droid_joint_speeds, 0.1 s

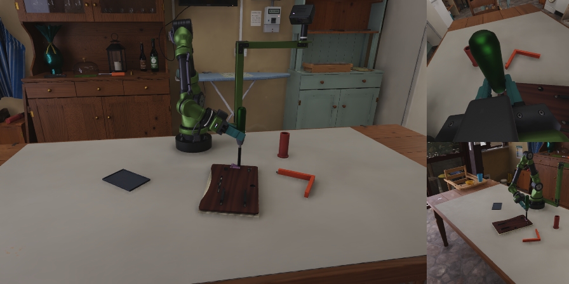R joints 25 15 18 135 46 76 -167, 290 148 152, 4 87 -50, 100 -3 1, 33. Camera 1257 -93 507, -92 14 -36, 15 99 0

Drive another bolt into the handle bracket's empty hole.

[0.00, -0.03, 0.00, 0.00, -0.01, 0.02, 0.01, 1.00]
